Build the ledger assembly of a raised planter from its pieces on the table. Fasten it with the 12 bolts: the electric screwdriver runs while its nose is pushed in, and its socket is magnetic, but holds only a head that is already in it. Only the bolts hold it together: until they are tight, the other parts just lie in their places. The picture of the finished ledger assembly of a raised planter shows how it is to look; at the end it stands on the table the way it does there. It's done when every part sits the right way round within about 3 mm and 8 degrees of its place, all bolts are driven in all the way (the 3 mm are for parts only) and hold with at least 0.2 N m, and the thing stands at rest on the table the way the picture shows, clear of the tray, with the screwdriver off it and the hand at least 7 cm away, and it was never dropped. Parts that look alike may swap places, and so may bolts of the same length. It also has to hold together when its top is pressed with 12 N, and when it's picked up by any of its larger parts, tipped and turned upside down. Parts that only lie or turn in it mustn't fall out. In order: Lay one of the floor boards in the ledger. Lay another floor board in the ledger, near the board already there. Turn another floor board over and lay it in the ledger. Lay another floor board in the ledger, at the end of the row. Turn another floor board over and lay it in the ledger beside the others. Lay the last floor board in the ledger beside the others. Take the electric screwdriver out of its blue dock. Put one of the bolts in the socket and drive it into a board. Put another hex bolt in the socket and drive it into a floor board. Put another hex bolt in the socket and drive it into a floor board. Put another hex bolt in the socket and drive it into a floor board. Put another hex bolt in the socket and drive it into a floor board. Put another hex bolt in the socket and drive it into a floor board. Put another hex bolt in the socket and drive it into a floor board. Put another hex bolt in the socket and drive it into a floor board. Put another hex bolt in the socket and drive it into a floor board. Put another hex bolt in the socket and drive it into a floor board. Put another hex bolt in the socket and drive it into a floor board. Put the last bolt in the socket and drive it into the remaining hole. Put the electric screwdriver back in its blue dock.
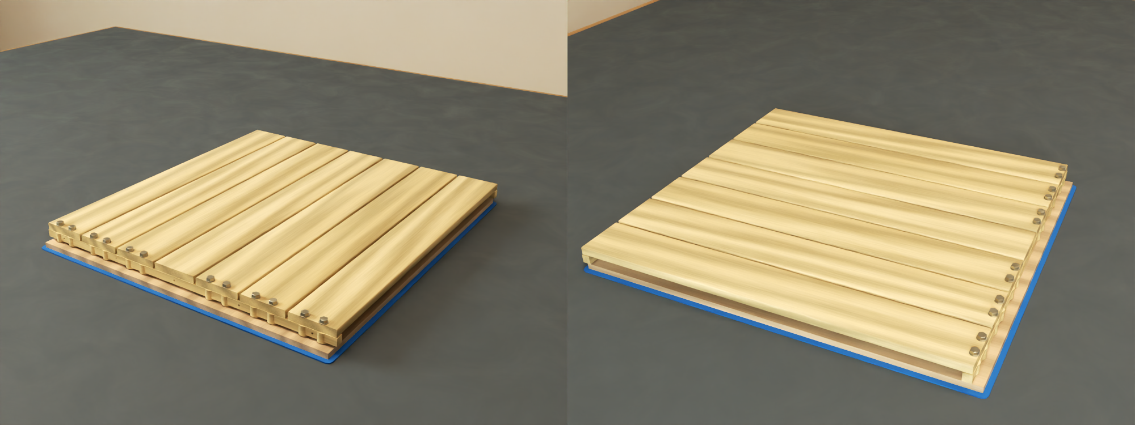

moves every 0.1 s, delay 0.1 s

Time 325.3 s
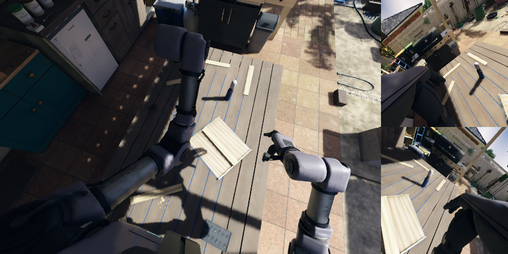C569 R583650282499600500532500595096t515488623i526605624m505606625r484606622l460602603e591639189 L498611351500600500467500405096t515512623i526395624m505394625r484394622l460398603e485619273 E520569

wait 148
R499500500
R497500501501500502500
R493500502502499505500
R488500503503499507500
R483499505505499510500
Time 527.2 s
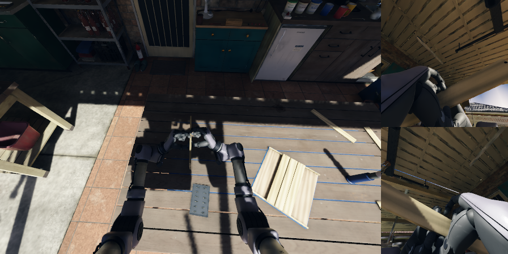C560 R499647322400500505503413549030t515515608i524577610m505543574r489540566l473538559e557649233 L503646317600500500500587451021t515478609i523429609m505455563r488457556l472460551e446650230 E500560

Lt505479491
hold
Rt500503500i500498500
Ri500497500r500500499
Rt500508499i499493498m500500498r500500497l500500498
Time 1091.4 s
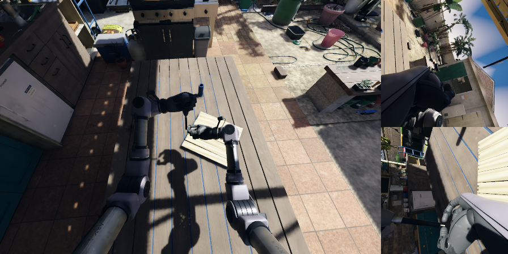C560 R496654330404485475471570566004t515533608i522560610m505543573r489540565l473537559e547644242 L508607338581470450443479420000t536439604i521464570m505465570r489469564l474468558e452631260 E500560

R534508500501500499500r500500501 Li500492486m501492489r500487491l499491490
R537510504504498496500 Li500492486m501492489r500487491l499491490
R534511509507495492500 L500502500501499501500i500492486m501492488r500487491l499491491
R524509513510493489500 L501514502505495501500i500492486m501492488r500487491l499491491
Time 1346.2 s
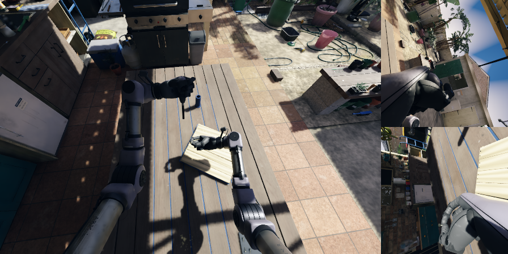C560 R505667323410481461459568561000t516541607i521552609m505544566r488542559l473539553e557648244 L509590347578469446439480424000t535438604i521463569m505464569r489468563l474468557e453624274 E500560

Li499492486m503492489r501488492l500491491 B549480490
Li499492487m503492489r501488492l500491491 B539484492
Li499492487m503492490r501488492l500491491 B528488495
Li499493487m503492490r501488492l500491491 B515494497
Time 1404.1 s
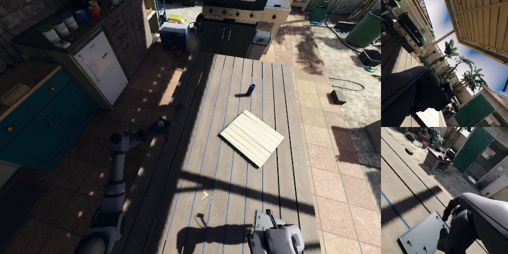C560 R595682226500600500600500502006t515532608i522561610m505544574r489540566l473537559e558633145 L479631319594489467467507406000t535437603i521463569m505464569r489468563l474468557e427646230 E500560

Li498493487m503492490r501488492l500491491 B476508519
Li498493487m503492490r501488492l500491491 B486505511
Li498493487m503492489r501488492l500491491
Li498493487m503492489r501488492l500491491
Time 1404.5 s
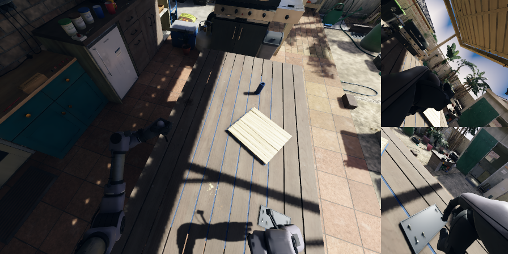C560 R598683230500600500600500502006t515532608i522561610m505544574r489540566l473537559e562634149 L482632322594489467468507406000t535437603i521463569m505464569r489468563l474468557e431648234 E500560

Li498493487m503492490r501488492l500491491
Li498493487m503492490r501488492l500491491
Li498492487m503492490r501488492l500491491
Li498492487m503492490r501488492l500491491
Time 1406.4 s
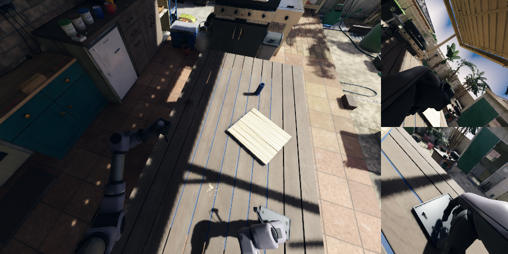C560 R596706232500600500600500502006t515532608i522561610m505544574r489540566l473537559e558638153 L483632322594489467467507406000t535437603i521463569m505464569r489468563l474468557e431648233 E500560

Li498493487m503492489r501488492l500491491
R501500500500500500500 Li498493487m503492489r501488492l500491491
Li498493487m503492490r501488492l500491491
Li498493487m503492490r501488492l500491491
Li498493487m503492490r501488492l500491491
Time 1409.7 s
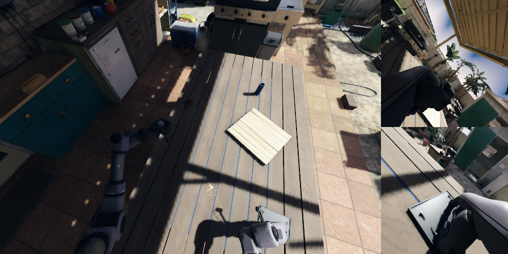C560 R598709231499600500600501496006t515532608i522561609m505544574r489540566l473537559e561638154 L482632322594489467467507406000t535437603i521463569m505464568r489468563l474468557e431648233 E500560

R500500500 Li498493487m503492490r501488492l500491491
Li498492487m503492490r501488492l500491491
Li498492487m503492490r501488492l500491491
Li498493487m503492490r501488492l500491491
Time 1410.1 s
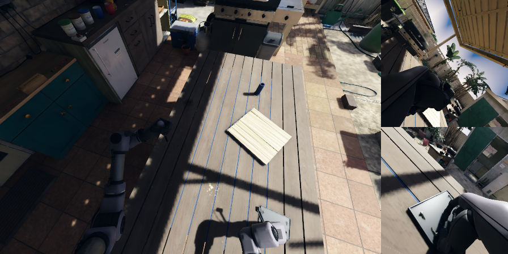C560 R598709231499600500600501496005t515532608i522561609m505544574r489540566l473537559e561638153 L483632322594489467467507406000t535437603i521463569m505464569r489468563l474468557e431648233 E500560

Li498493487m503492489r501488492l500491491
Li498493487m503492489r501488492l500491491
Rt500502500i500498500 Li498492487m503492489r501488492l500491491
Ri500498499 Li498492487m503492490r501488492l500491491
R500501500t501505498i500496498m500500498r500500498l500501498 Li498493487m503492490r501488492l500491491
R500502500t501506498i500495498m500500497r500500497l500500497 Li498493487m503492490r501488492l500491491
Rt501503499i500498499m500500497 Li498493487m503492490r501488492l500491491
Rt500503499i500498499m500500497r500500497l500500498 Li498492487m503492489r501488492l500491491
R499501501t500503499i500498499m500500497r500500497l500500498 Li498492487m503492489r501488492l500491491
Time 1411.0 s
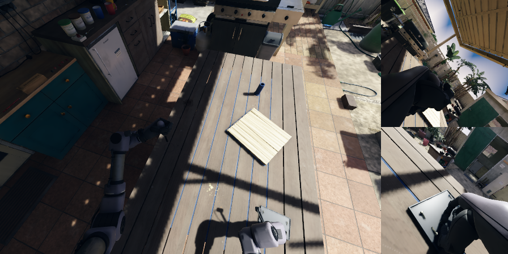C560 R598709231499600500600501496000t516538607i522556607m505544572r489540563l473538557e561638154 L483632322594489467467507406000t535437603i521463569m505464569r489468563l474468557e431648233 E500560

Rm500500497l500500498 Li498493487m503492489r501488492l500491491
R500502500i500498500m500500497r500500497l500500498 Li498493487m503492490r501488492l500491491
Rt500502500i500498500m500500497l500501498 Li498493487m503492490r501488492l500491491
R500502500m500500497r500501497l500501498 Li498492487m503492490r501488492l500491491
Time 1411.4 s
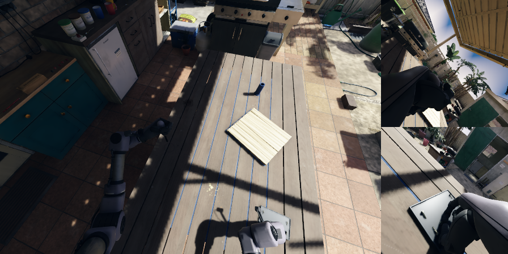C560 R598709231499600500600501496000t516540606i522554606m505544568r489540560l473538555e561638154 L482632322594489467467507406000t535437603i521463569m505464569r489468563l474468557e431648233 E500560

Rm500500497l500501498 Li498492487m503492490r501488492l500491491
Ri500498500m500500497r500501498l500501498 Li498493487m503492489r501488492l500491491
Rt500503500m500501498r500501499 Li498493487m503492489r501488492l500491491
Rm500501498r500501499l500501499 Li498493487m503492489r501488492l500491491
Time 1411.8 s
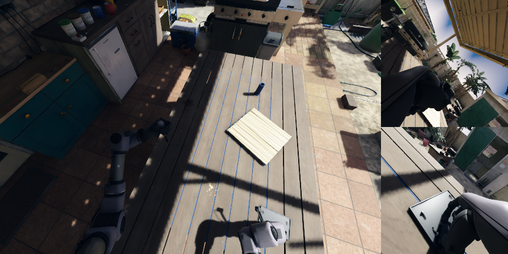C560 R598709231499600500600501496000t516540606i522553607m505544564r488541557l473539552e561638154 L483632322594489467467507406000t535437603i521463569m505464569r489468563l474468557e431648233 E500560

Rr500501499l500501499 Li498492487m503492490r501488492l500491491
R500502499i500498500r500501499 Li498492487m503492490r501488492l500491491
Li498492487m503492490r501488492l500491491
Rt501503499i500497499 Li498493487m503492490r501488492l500491491
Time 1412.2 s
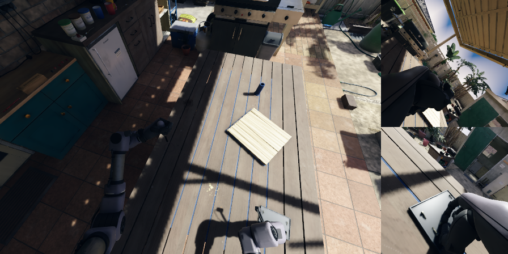C560 R598709231499600500600501496000t516540606i521553607m505545562r488543556l472540551e561638154 L483632322594489467467507406000t535437603i521463569m505464569r489468563l474468557e431648233 E500560

Li498493487m503492489r501488492l500491491
Li498493487m503492489r501488492l500491491
Li498492487m503492489r501488492l500491491
R499499499 Li498492487m503492490r501488492l500491491
R500495499 Li498492487m503492490r501488492l500491492
R500492500t501504499 Li498493487m503492490r501488492l500491492
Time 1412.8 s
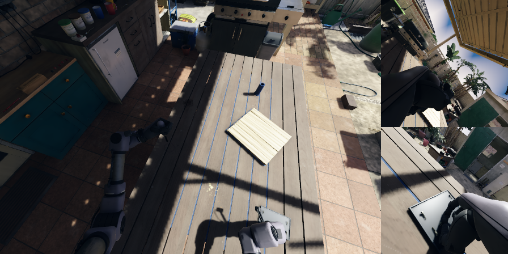C560 R598709231499600500600501496000t516541606i521553608m505545562r488543556l472540551e561638154 L483632322594489467467507406000t535437603i521463569m505464569r489468563l474468557e431648233 E500560

R500490501i500496498 Li498493487m503492489r501488492l500491491
R500492501 Li498493487m503492489r501488492l500491491
Li498493487m503492489r501488492l500491491
R500500500t501502500i500497499m500500501r500500501l500500501 Li498492487m503492489r501488492l500491491
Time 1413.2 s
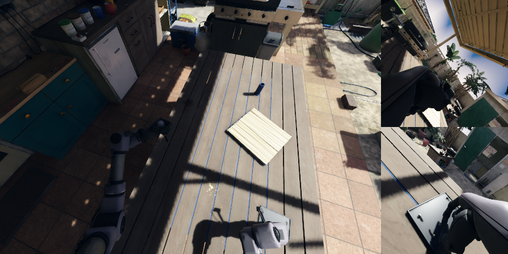C560 R598705231499600500600501496000t516541607i521553608m505545562r488543556l472540551e561638153 L482632322594489467467507406000t535437603i521463569m505464569r489468563l474468557e431648233 E500560

Rm500500502r500499502l500499502 Li498492487m503492489r501488492l500491491
Rm500499503 Li498493487m503492489r501488492l500491491
Ri500496498r500499502 Li498493487m503492489r501488492l500491491
Rl500500501 Li498493487m503492490r501488492l500491491
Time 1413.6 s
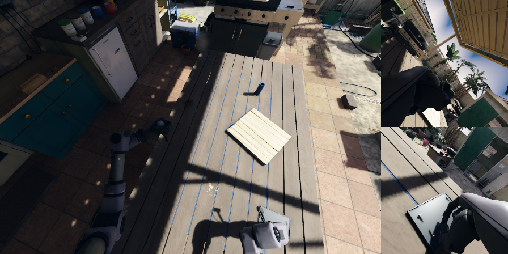C560 R598705231499600500600501496000t516541607i521553609m505545564r488542557l472539552e561638153 L482632322594489467467507406000t535437603i521463569m505464569r489468563l474468557e431648233 E500560

Rm500500501 Li498492487m503492490r501488491l500491491
Rt501503499r500500501 Li498492487m503492489r501488491l500491491
Li498493487m503492489r501488492l500491491
Li498493487m503492489r501488492l500491491
Li498492487m503492490r501488492l500491491
Li498492487m503492490r501488492l500491491
Li498492487m503492490r501488492l500491491
Li498493487m503492490r501488492l500491491
Li498493487m503492489r501488492l500491491
Li498493487m503492489r501488492l500491491
Li498492487m503492489r501488492l500491491
Li498492487m503492490r501488492l500491491
Li498492487m503492490r501488492l500491491
Li498493487m503492490r501488492l500491491
Li498493487m503492489r501488492l500491491
Li498493487m503492489r501488492l500491491
Li498492487m503492489r501488492l500491491
Li498492487m503492490r501488492l500491491
Ri500496497 Li498492487m503492490r501488492l500491491
Li498493487m503492490r501488492l500491491
Li498493487m503492489r501488492l500491491
Li498493487m503492489r501488492l500491491
Li498492487m503492489r501488492l500491491
Li498492487m503492490r501488492l500491491
Li498492487m503492490r501488492l500491491
Li498493487m503492490r501488492l500491491
Li498493487m503492489r501488492l500491491
Li498493487m503492489r501488492l500491491
Li498492487m503492489r501488492l500491491
Li498492487m503492490r501488492l500491491
Li498492487m503492490r501488492l500491491
Li498493487m503492490r501488492l500491491
Li498493487m503492489r501488492l500491491
Li498493487m503492489r501488492l500491491
Li498492487m503492489r501488492l500491491
Li498492487m503492490r501488492l500491491
Li498492487m503492490r501488492l500491491
Li498493487m503492490r501488492l500491491
Li498493487m503492489r501488492l500491491
Li498493487m503492489r501488492l500491491
Li498492487m503492489r501488492l500491491
Li498492487m503492489r501488492l500491491
Li498492487m503492490r501488492l500491491
Li498493487m503492490r501488492l500491491
Li498493487m503492490r501488492l500491491
Li498493487m503492489r501488492l500491491
Li498492487m503492489r501488492l500491491
Li498492487m503492489r501488492l500491491
Li498492487m503492490r501488492l500491491
Li498493487m503492490r501488492l500491491
Li498493487m503492490r501488492l500491491
Li498493487m503492489r501488492l500491491
Li498492487m503492489r501488492l500491491
Li498492487m503492489r501488492l500491491
Li498492487m503492489r501488492l500491491
Li498493487m503492490r501488492l500491491
R499490501 L504493504499501500500i498493487m503492490r501488492l500491491
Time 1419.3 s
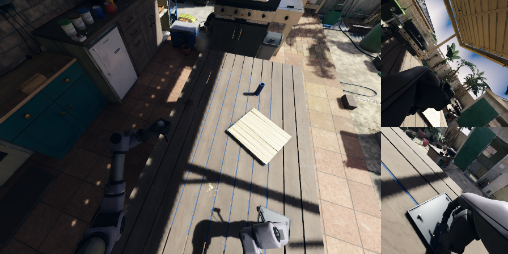C560 R598705231499600500600501496000t516541608i521553609m505544566r488542559l472539553e561638153 L483632322594489467467507406000t535437603i521463569m505464569r489468563l474468557e431648233 E500560

R498476503500499501500 L510482510496504500500i498492487m503492490r501488492l500491491
R493469510501497505500 L515472515494506500500i498492487m503492489r501488492l500491491
R484469518503495510500 L518465518493506500500i498492487m503492489r501488492l500491491
R477476523504493514500 L519463519492507500500i498493487m503492489r501488492l500491491
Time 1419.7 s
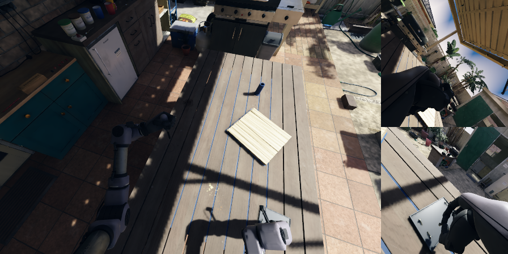C560 R594693235492600502600508501000t516541608i521553609m505544566r488542559l472539553e560638153 L488621328591484461460500408000t535437603i521463569m505464569r489468563l474468557e436644243 E500560

R474485526504492515500 L519463519492507500500i498493487m503492490r501488492l500491491
R473490527504491516500 L519462519493507500500i498493487m503492490r501488492l500491491
R473493526504491517500 L518462517493507500500i498492487m503492490r501488492l500491491
R473493526504492516500 L518464517492507499500i498492487m503492489r501488492l500491491
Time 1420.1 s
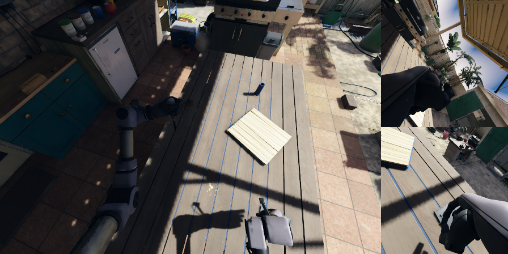C560 R583688245471596505595528513000t516541608i521553609m505544566r488542559l472539553e557641158 L495607335586479454451491413000t535437603i521463569m505464569r489468563l474468557e442638254 E500560

R473492527505492516500 L520464518492507499500i498492487m503492489r501488492l500491491
R473492528505492517500t501502500 L517467518493506500500i498493487m503492490r501488492l500491491
R474493528504491517500 L514471515494506500500i498493487m503492490r501488492l500491491
R474494528504491516500 L509481509496504500500i498493487m503492490r501488492l500491491
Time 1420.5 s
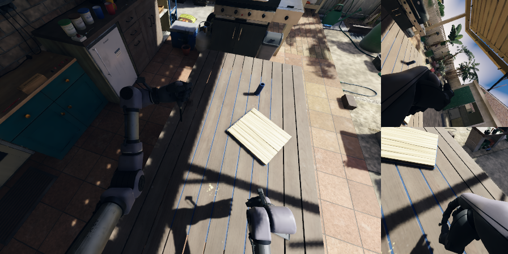C560 R568684258445584505581551528000t516541608i521553609m505544566r488542559l472539553e559647168 L503590343580470447441481421000t535437603i521463569m505464569r489468563l474468557e449624269 E500560

R474494529504492516500 L504491504i498493487m503492490r501488492l500491491
R473494528504492517500 Li498493487m503492490r501488492l500491491
R474495528504492517500 Li498492487m503492490r501488492l500491491
R474495528504492516500 Li498492487m503492489r501488492l500491491
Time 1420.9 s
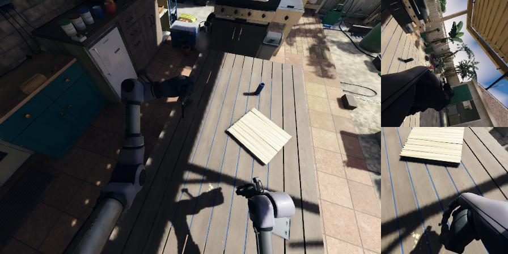C560 R557681269429570502565565540000t516541608i521553609m505544566r488542559l472539553e563650176 L504588344579470447440480422000t535437603i521463569m505464569r489468563l474468557e450622270 E500560

R474494528504492516500 Li498493487m503492489r501488492l500491491
R473494528505492517500 Li498493487m503492490r501488492l500491491
R473495528505492516500 Li498493487m503492490r501488492l500491491
R472495528504492516500 Li498492487m503492490r501488492l500491491
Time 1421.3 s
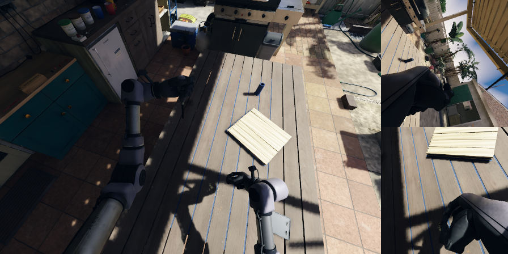C560 R542677282413548495539576552000t516541608i521553609m505544566r488542559l472539553e567654190 L504588344579469447440480422000t535437603i521463569m505464569r489468563l474468557e450622270 E500560

R471495530504492517500 Li498492487m503492490r501488492l500491491
R472495530504492517500 Li498493487m503492489r501488492l500491491
R472495529504492516500 Li498493487m503493489r501488492l500491491
R471495529504492516500 Li498493487m503492490r501488492l500491491
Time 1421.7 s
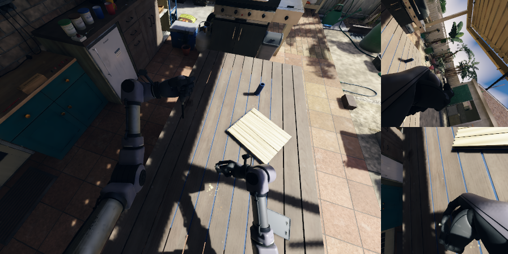C560 R529674294405526484511579560000t516541608i521553609m505544566r488542559l472539553e565655204 L504588344579469447440480422000t535437603i521463569m505464568r489468563l474468557e450622270 E500560

R472495528504493516500 Li498492487m503492490r501488492l500491491
R472494528504493516500 Li498492487m503492490r501488492l500491491
R471494530504492516500 Li498493487m503492490r501488492l500491491
R470494531504492516500 Li498493487m503492490r501488492l500491491
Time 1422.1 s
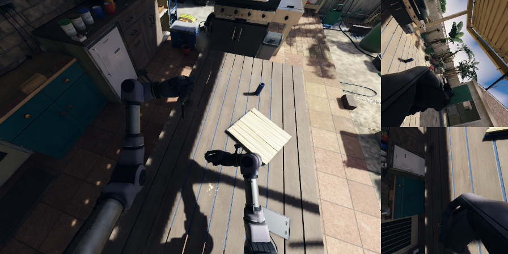C560 R517670304403506475488576564000t516541608i521553609m505544566r488542559l472539553e562654214 L504588344579469447440480422000t535437603i521463569m505464569r489468563l474468557e450622270 E500560

R470494530504493515500 Li498493487m503492490r501488492l500491491
R471494530504493515500 Li498492487m503492490r501488492l500491491
R473495529504493514500 Li498492487m503492490r501488492l500491491
R481497521503495510500t500502499 Li498493487m503492489r501488492l500491491
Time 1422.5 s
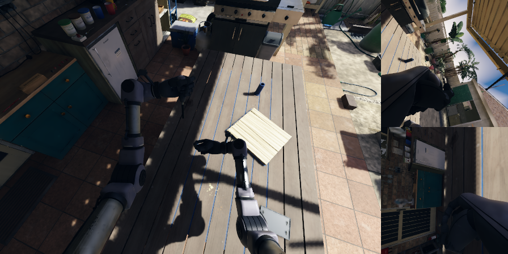C560 R504666316408485463463565566000t516541608i521553609m505544566r488542559l472539553e557651232 L504588344579469447440480422000t535437603i521463569m505464569r489468563l474468557e450622270 E500560

R492499510501498505500 Li498493487m503493489r501488492l500491491
Li498493487m503492490r501488492l500491491
Li498492487m503492490r501488492l500491491
Li498492487m503492490r501488492l500491491
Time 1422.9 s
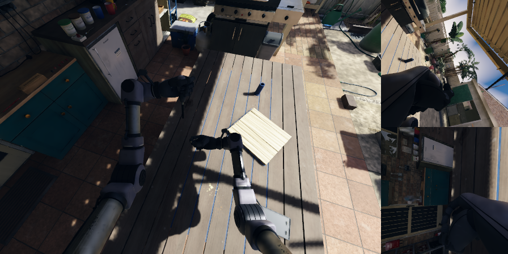C560 R501665320411480459456561566000t516541608i521552609m505544566r488542559l472539553e555647241 L504588344579470447440480422000t535437603i521463569m505464568r489468563l474468557e450622270 E500560

Li498492487m503492490r501488492l500491491 B501499500
Li498493487m503492490r501488492l500491491 B505495497
R500500500 Li498493487m503492490r501488492l500491491 B512489493
Li498493487m503492490r501488492l500491491 B520482489
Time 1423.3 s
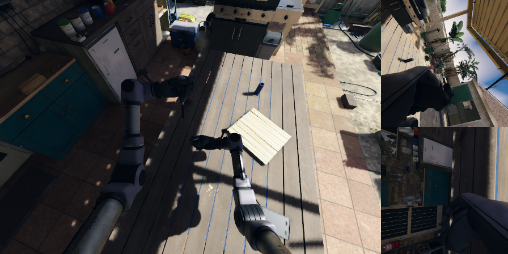C560 R503667321410480462458562567000t516541608i521552609m505544566r488542559l472539553e556648241 L507590345578470445438480424000t535437603i521463569m505464569r489468563l474468557e451624273 E500560

Li498492487m503492490r501488492l500491491 B527475486
Li498492487m503492490r501488492l500491491 B533468483
Li498492487m503492490r501488492l500491491 B537463480
Li498493487m503492490r501488492l500491491 B542459477
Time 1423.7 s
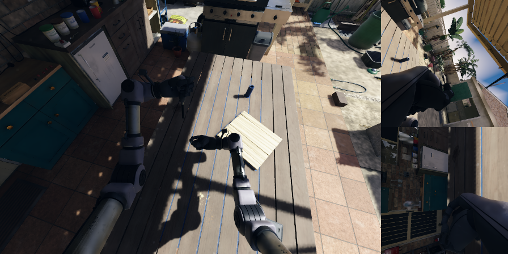C560 R500666323409480463459561567000t516541608i521552609m505544566r488542559l472539553e549647241 L505588347577470444437480425000t535437603i521463569m505464569r489468563l474468557e445623273 E500560

Li498493487m503492489r501488492l500491491 B544457476
Li498493487m503493489r501488492l500491491 B546454474
Li498492487m503492490r501488492l500491491 B547454474
Li498492487m503492490r501488492l500491491 B547454474
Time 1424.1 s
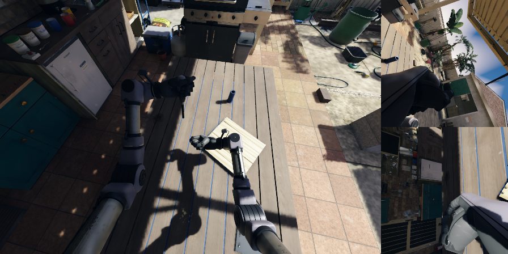C560 R509665324409480463459562567000t516541608i521552609m505544566r488542559l472539553e560646243 L513587348577470444437480425000t535437603i521463569m505464568r489468563l474468557e456622277 E500560

Li498492487m503492490r501488492l500491492 B546456475
Li498493487m503492490r501488492l500491492 B543458477
Li498493487m503492490r501488492l500491491 B539461479
Li498493487m503492490r501488492l500491491 B535466481
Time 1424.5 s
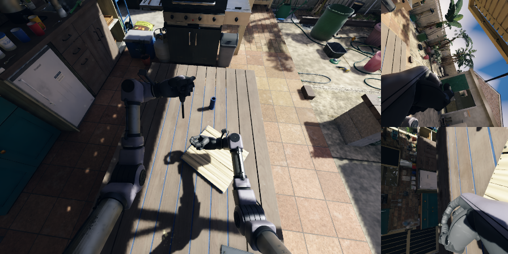C560 R502665320410480462458561567000t516541608i521552609m505544566r488542559l472539553e551647238 L506588344578470445438480424000t535437603i521463569m505464569r489468563l474468558e447622270 E500560

Li498492487m503493490r501488492l500491491 B529472484
Li498492487m503493490r501488492l500491491 B522479488
Li498493487m503492489r501488492l500491491 B516485491
Li498493487m503492489r501488492l500491491 B508493495
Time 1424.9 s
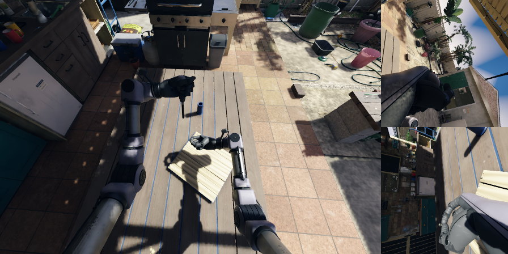C560 R506670320410480461457562566000t516541608i521552609m505544566r488542559l472539553e558651240 L510592344578470446439480423000t535437603i521463569m505464569r489468563l474468557e453627270 E500560

L499500499i498493487m503492490r501488492l500491491
Li498492487m503492490r501488492l500491491
Li498492487m503492490r501488492l500491491
Li498492487m503492490r501488492l500491491
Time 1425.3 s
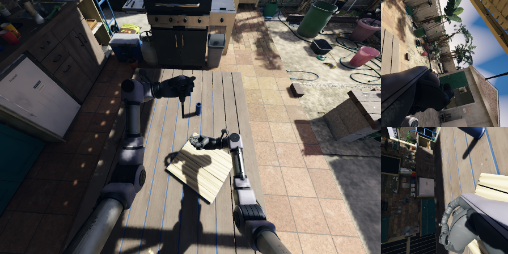C560 R501665319410480460457562566000t516541608i521552609m505544566r488542559l472539553e554647240 L504588343579470446440480423000t535437603i521463569m505464569r489468563l474468557e449622271 E500560

Li498493487m503492490r501488492l500491491
Li498493487m503492490r501488492l500491491
Li498493487m503492490r501488492l500491491
Li498492487m503493490r501488492l500491491
Li498492487m503493489r501488492l500491491
Li498492487m503492489r501488491l500491491
Li498493487m503492490r501488491l500491491
Li498493487m503492490r501488492l500491492
Rt501502499 Li498492487m503492490r501488492l500491492
Li498492487m503492490r501488492l500491492
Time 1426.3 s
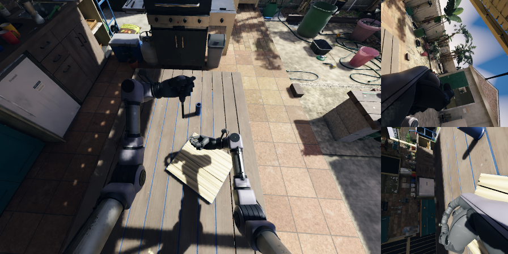C560 R501665320410480460457562566000t516541608i521552609m505544566r488542559l472539553e554647240 L504588344579470446440480423000t535437603i521463569m505464568r489468563l474468557e449622271 E500560

Li498492487m503492490r501488492l500491491
Li498493487m503492490r501488492l500491491
Ri500496497 Li498493487m503492490r501488492l501491491
Li498492487m503492490r501488492l500491491
Li498492487m503492490r501488492l500491491
Li498492487m503492490r501488492l500491491
Li498493487m503492490r501488492l500491491
Li498493487m503492490r501488492l500491492
Li498492487m503492490r501488492l500491492
Li498492487m503492490r501488492l500491491
Li498492487m503492490r501488492l501491491
Li498493487m503493490r501488492l501491491
Li498493487m503493490r501488492l501491491
Li498492487m503492490r501488492l501491491
Li498492487m503492490r501488492l501491491
Li498492487m503492490r501488492l500491491
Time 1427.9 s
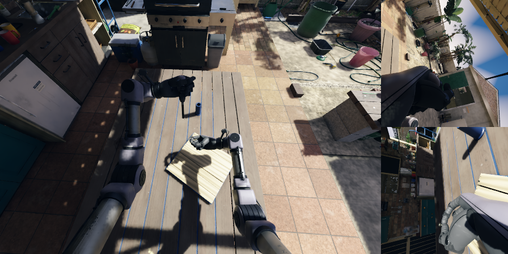C560 R501665320410480460457562566000t516541608i521552609m505544566r488542559l472539553e554647240 L504588344579470446440480423000t535437603i521463569m505464569r489468563l474468557e449622271 E500560

Li498493487m503493490r501488492l500491491
Li498493487m503493489r501488492l500491492
Li498492487m503492489r501488492l500491492
Li498492487m503492490r501488492l500491491
Li498492487m503492490r501488492l501491491
Li498492487m503492490r501488492l501491491
Li498493487m503492490r501488492l501491491
Li498493487m503492490r501488492l501491491
Li498492487m503492490r501488492l501491491
Li498492487m503492490r501488492l501491492
Li498492487m503492490r501488492l501491492
Li498492487m503492490r501488492l501491491
Li498493487m503492490r501488492l501491491
Li498493487m503493490r501488492l501491491
Li498492487m503492490r501488492l501491491
Li498492487m503492490r501488492l501491491
Li498492487m503492490r501488492l501491491
Li498492487m503492490r501488492l501491492
Li498492487m503493490r501488492l501491492
Li498492487m503493489r501488492l501491491
Li498493487m503492489r501488492l501491491
Li498493487m503492490r501488492l501491491
Li498492487m503492490r501488492l501491491
Li498492487m503492490r501488492l501491491
Li498492487m503492490r501488492l501491491
Li498492487m503492490r501488492l501491492
Li498492487m503492490r501488492l501491492
Li498492487m503492490r501488492l501491492
Li498493487m503492490r501488492l501491491
Li498493487m503492490r501488492l501491491
Li498492487m503493490r501488492l501491491
Li498492487m503492490r501488492l501491491
Li498492487m503492490r501488492l501491491
Li498492487m503492490r501488492l501491491
Li498492487m503493490r501488492l501491491
Li498492487m503493489r501488492l501491491
Li498492487m503492489r501488492l501491492
Li498492487m503492490r501488492l501491492
Li498492487m503492490r501488492l501491492
Li498492487m503492490r501488492l501491491
L500500500i498493487m503492490r501488492l501491491
R496496506499503498500 L502509499500499501500i498493487m503492490r501488492l501491491
R490491514497506497500 L504521497500497501500i498492487m503492490r501488492l501491491
R487487518496508496500 L505528494500495502500i498492487m503492490r501488492l501491491
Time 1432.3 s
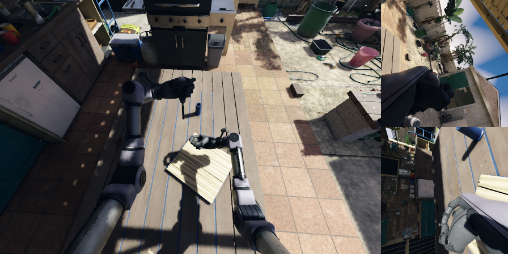C560 R499664323408481465461564566000t516541608i521552609m505544566r488542559l472539553e552647240 L505593343580470448441480422000t535437603i521463569m505464569r489468563l474468557e450625269 E500560

R487486519496509495500 L505531493500495502500i498492487m503492490r501488492l501491491
R491487516497507496500 L505529494500496501500i498492487m503492490r501488492l501491491
R495486511 L506527494500496502500i498492487m503492490r501488492l501491492
R499491506499501500500 L504517496i498492487m503492490r501488492l501491492
